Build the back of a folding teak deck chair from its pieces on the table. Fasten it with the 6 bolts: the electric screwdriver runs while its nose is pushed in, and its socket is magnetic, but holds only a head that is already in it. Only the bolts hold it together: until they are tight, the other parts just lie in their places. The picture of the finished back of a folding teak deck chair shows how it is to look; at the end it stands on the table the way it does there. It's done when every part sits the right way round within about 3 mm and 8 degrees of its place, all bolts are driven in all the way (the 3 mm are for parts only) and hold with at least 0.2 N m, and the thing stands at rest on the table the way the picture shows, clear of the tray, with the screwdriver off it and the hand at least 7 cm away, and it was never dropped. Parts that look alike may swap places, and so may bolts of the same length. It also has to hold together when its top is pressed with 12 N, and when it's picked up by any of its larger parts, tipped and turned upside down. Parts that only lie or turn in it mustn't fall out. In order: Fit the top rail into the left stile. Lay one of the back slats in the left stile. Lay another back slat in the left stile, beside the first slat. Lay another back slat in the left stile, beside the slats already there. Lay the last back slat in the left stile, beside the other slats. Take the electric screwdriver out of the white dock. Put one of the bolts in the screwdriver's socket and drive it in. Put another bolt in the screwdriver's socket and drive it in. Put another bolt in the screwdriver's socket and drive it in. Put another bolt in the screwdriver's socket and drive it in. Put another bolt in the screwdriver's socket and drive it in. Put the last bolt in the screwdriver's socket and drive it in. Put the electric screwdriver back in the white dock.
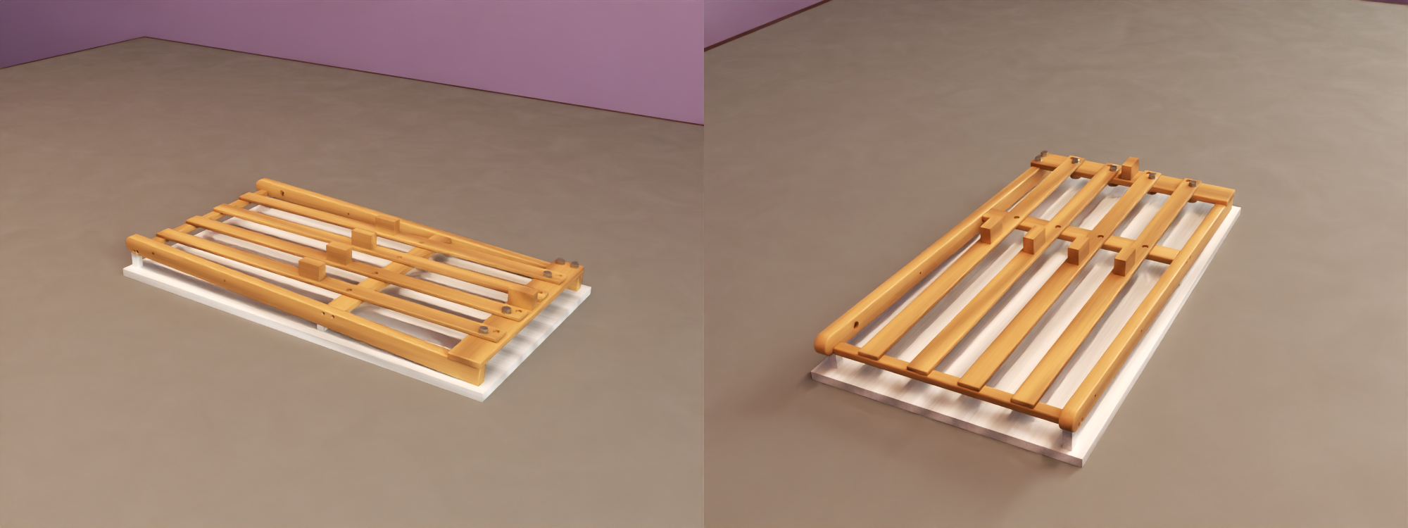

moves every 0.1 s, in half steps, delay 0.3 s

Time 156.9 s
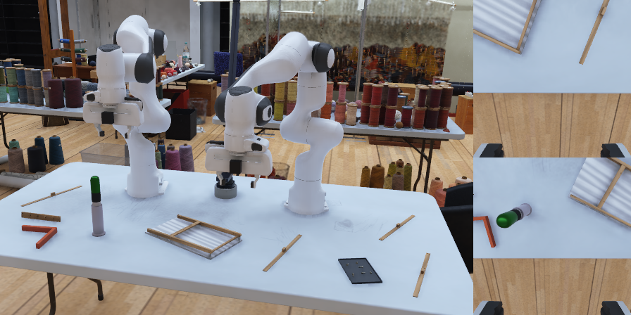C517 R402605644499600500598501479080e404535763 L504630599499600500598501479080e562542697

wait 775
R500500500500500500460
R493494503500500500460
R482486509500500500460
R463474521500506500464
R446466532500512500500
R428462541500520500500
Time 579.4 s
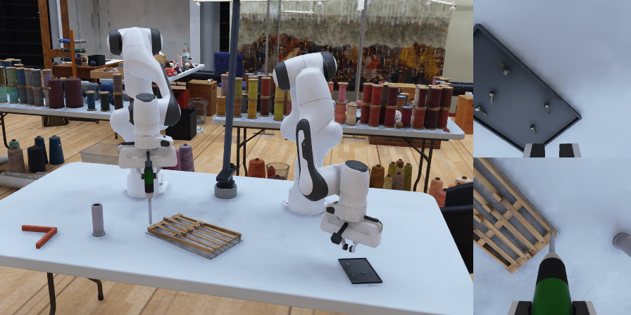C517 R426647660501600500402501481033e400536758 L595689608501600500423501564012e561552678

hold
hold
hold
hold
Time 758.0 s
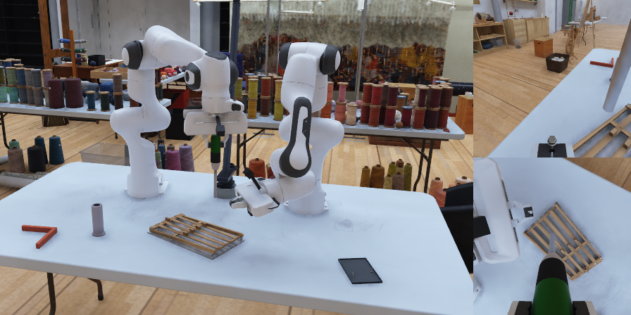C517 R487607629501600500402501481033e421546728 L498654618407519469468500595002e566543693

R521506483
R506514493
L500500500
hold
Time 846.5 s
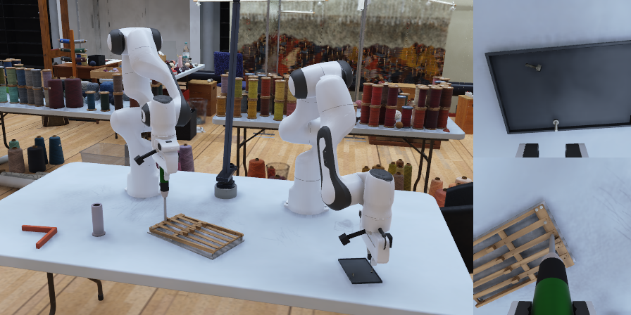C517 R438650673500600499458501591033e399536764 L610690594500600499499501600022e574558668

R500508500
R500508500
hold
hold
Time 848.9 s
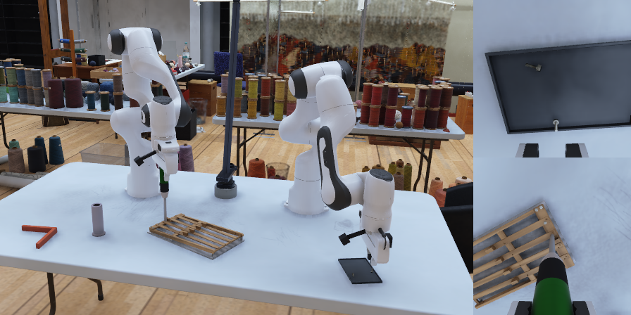C517 R438651673500600499458501591033e399536764 L610690594500600499499501600022e574558668

hold
hold
hold
hold
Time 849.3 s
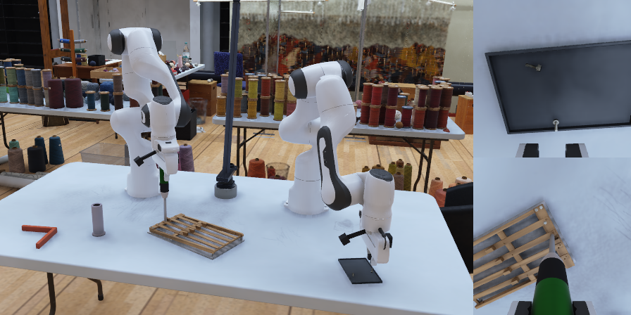C517 R438651673500600499458501591033e399536764 L610690594500600499499501600022e574558668

hold
R500508500
hold
hold
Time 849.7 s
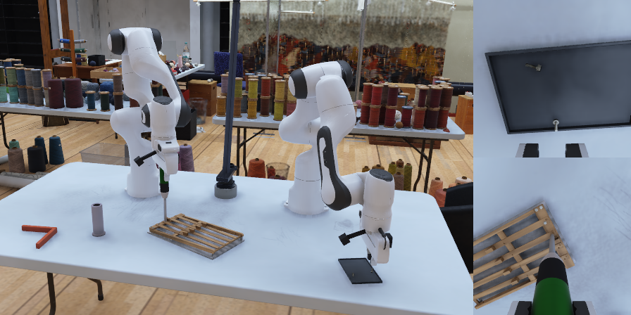C517 R438651673500600499458501591033e399536764 L610690594500600499499501600022e574558668

hold
R498508501
hold
hold
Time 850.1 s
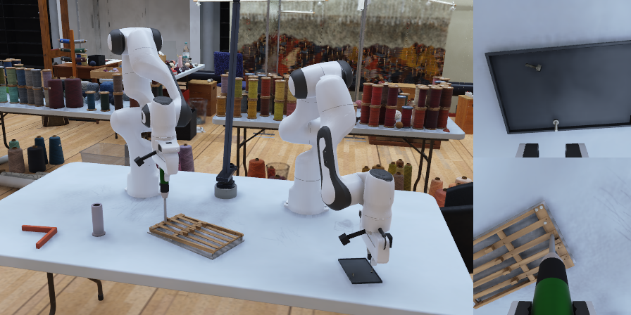C517 R439652673500600499458501591033e399535763 L610690594500600499499501600022e574558668

hold
hold
hold
hold
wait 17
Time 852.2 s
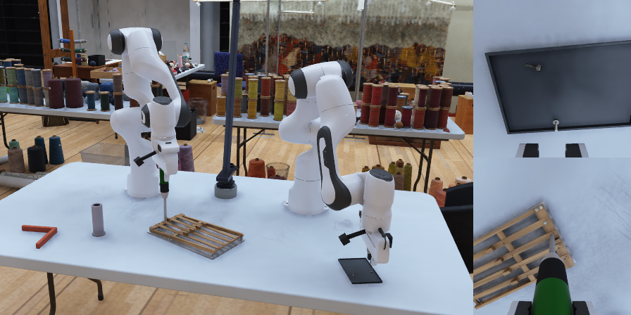C517 R438652673500600499458501591033e399535763 L610690594500600499499501600022e574558668

hold
hold
hold
hold
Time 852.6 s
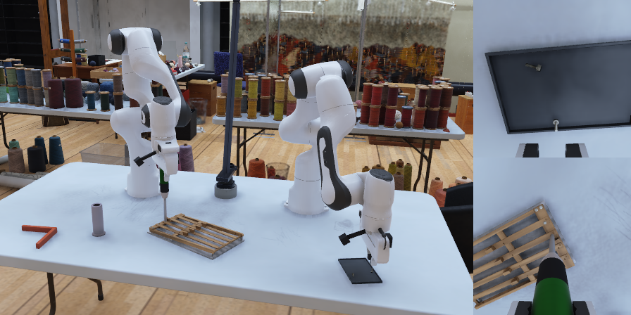C517 R438652673500600499458501591033e399535763 L610690594500600499499501600022e574558668

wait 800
L501500502
hold
hold
hold
hold
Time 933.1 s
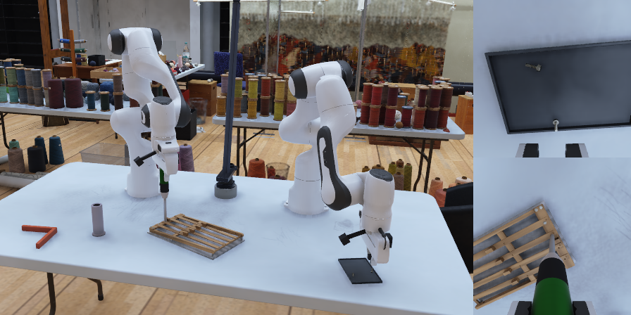C517 R438652673500600499458501591033e399536763 L610690594500600499499501600022e574558668

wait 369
L500500500500500500490
R499506503 L500502500
R498502501 L500504500
R500498500 L501512502
R502498499 L501518504
R509498496502500506500 L500524506
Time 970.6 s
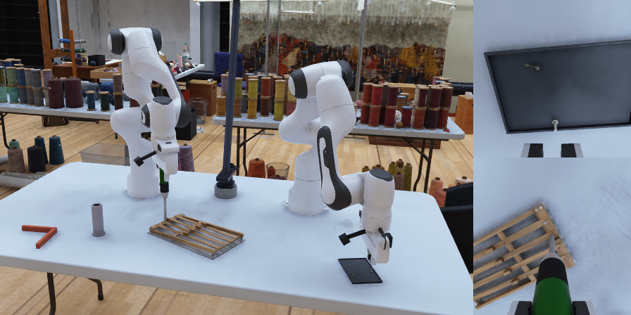C517 R438651673500600498458502591033e399536763 L610690594500600499499501600012e574558668

R519500488506500510500 L501524504
R529502482510500515500 L501524504
R536504477512500519500 L501520502
R540506476512500521500 L499514498
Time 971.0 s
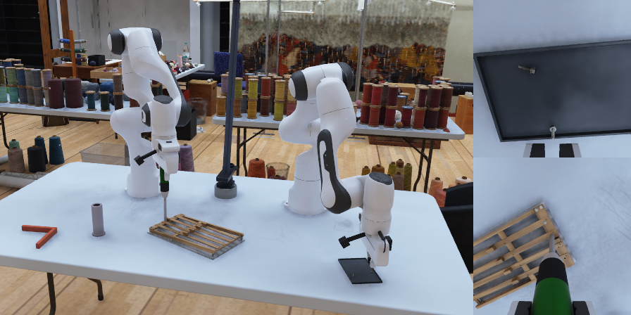C517 R439651672499600499458500591033e400535763 L610694595500600499499501600012e574560667

R544508474514500520500 L499508498
R542510475512500521500 L500506500
R540512476512498521500 L500504500500500500488
R534512478511498517500
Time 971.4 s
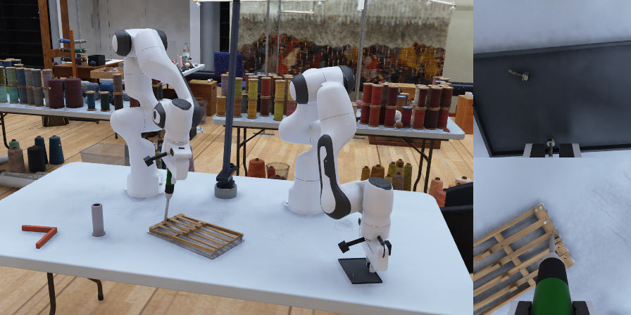C517 R446651668483598509460484590033e407536752 L611698595500600499499501600012e574562664

R525512482510500513500
R513506490506500509500
R506498498
R501486502
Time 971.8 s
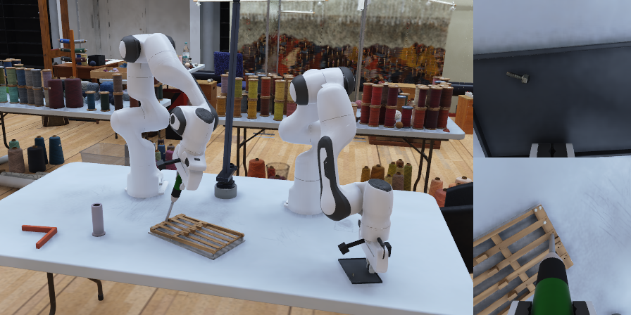C517 R454654664466592520464468587033e417541738 L611699595500600499499501600002e574563664

R499478503500500500500
R490468502501500502500
R474458504
R452452510
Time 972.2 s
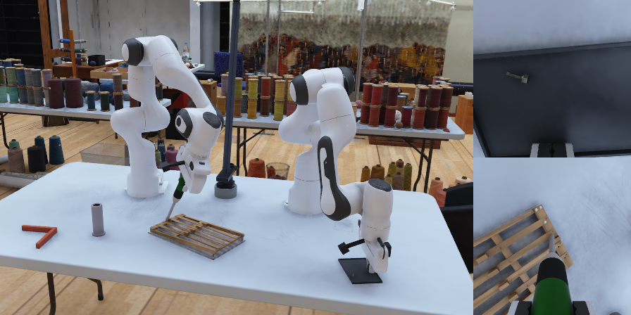C517 R456654662463590522465464587033e419542735 L611699595500600499499501600002e574563664

R435450515
R423450517
R419452519
R424458519
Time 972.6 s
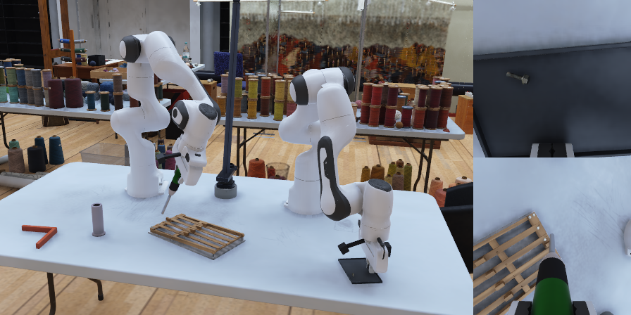C517 R450646664462590522465464587033e415540740 L610699595500600499499501600002e574563664

R433464515
R450472509
R467480504
R484490502
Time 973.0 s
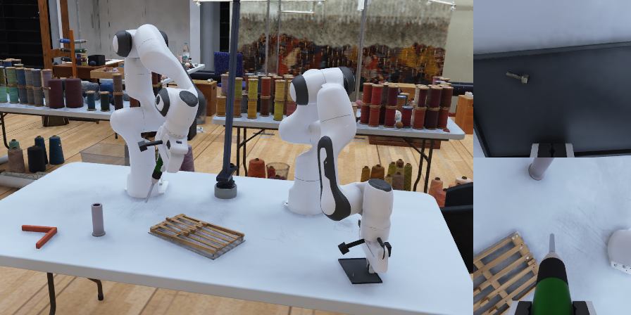C517 R434637667463590522465464587033e407536752 L611699595500600499499501600002e574563664

hold
R500498500
hold
hold
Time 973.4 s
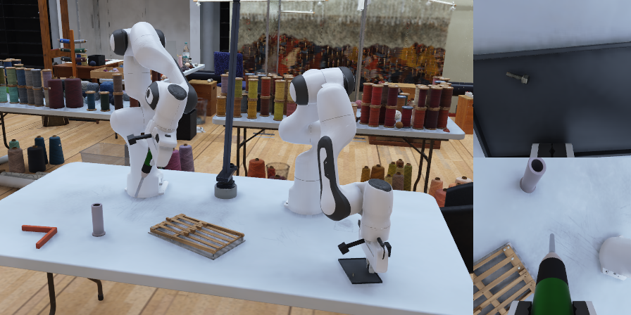C517 R426633669463590522465464587033e403536757 L611699595500600499499501600002e574563664

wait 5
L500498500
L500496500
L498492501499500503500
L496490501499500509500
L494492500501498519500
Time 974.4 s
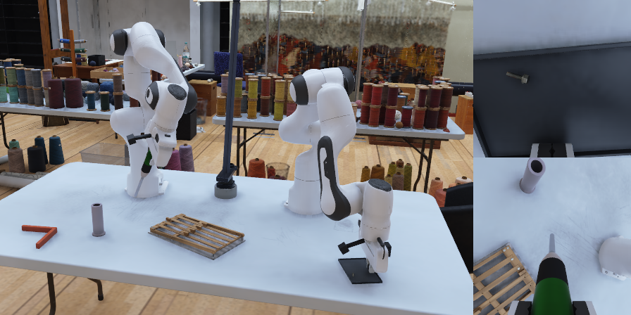C517 R426633669462590522465464587033e403536757 L611699595500600499499501600002e574563664

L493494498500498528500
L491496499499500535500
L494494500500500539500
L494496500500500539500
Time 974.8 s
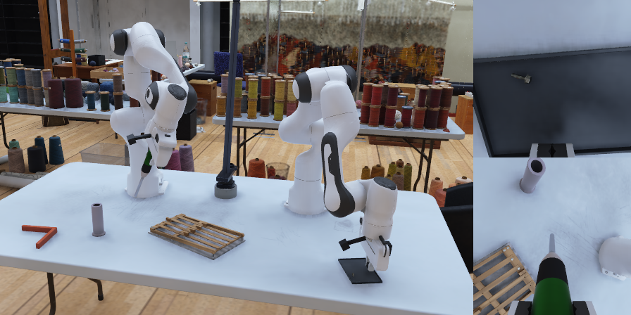C517 R426633669462590522465464587033e403536757 L609697595492600499498501600003e577561665

R500498500 L493496498500500539500
L491498499498500539500
L494498500498498539500
L494500502500498539500
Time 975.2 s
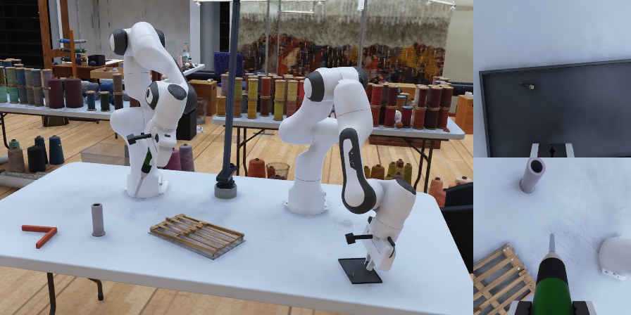C517 R426633669462590522465464587033e403536757 L608696595467594499498500600002e586561666

L494502500500500539500
L493502498499500530500
L491504499499500520500
L489504500
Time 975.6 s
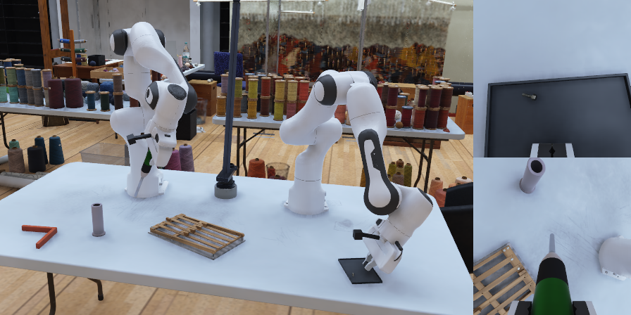C517 R426633669462590522465464587033e403536757 L606696595443582499498500600002e595564665

hold
L498504501
L499504498
L497504499
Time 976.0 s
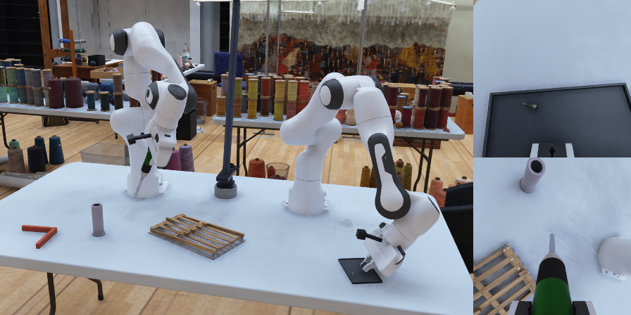C517 R426633669462590522465464587033e403536757 L604697595434575498498500600002e599568663

hold
hold
hold
hold
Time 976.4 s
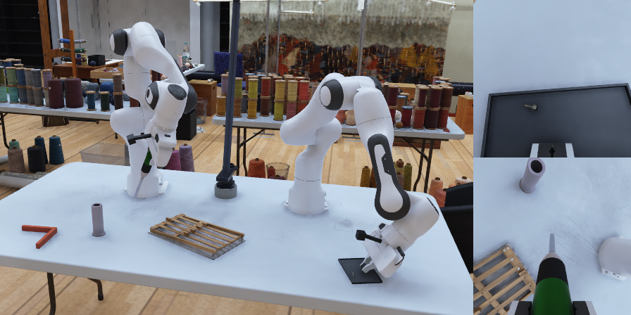C517 R426633669462590522465464587033e403536757 L604697595434575498498500600002e599568663

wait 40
L500500500500500500515
L500500500500500500509
hold
hold
hold
L500498500
L500496500
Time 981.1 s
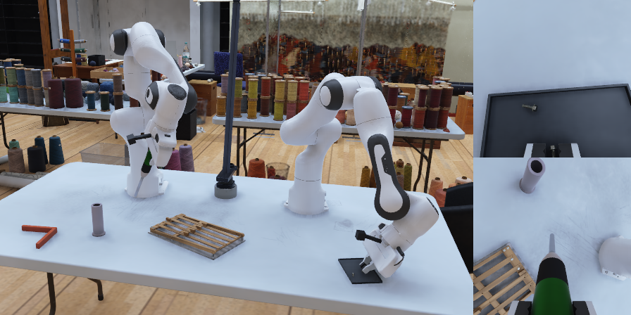C517 R426633669462590522465464587033e403536757 L604697595434575498498500600011e599568663

L500488500
L501482502
L500476500
L502476499
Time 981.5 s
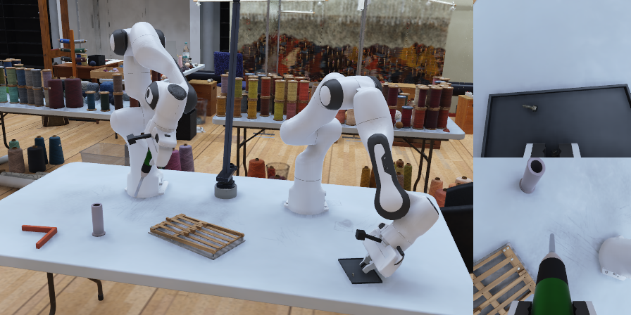C517 R426633669462590522465464587033e403536757 L604697595434575498498500600011e599568663

L502480499500500496500
L504486500500500489500
L503494501500500478500
L504496500500500468500
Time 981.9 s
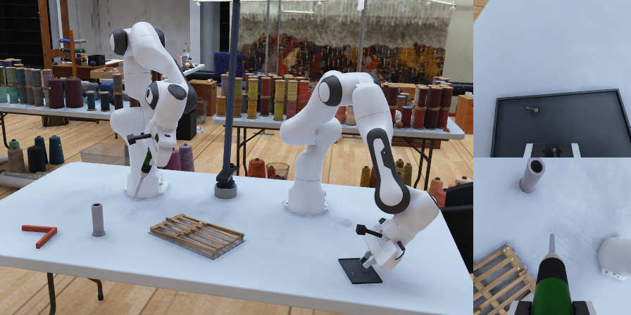C517 R426633669462590522465464587033e403536757 L604692595434575498498501600011e598565665

L504496499501500463500
L506498500500500461500
L506500500501500459500
L504498500501500459500
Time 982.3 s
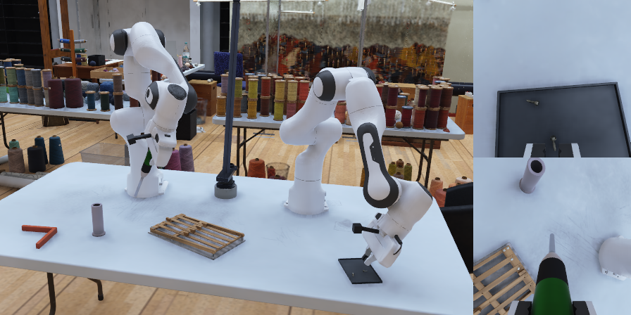C517 R426633669462590522465464587033e403536757 L605691595448585498498501600011e594561667

L506500500501500459500
L510500498501502459503
L506502500500502461500
L506502500500500466500
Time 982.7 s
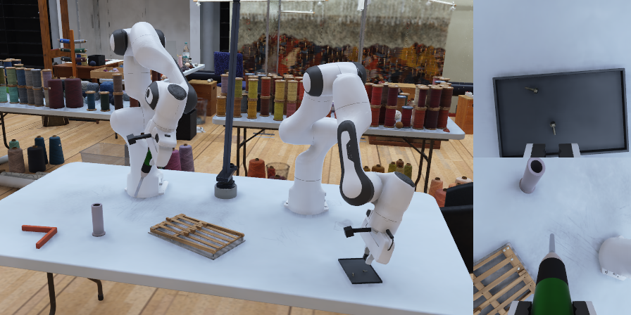C517 R426633669462590522465464587033e403536757 L607690596473596499497501600011e586557669

L504502500501500476496
L502502499
L502500499
hold
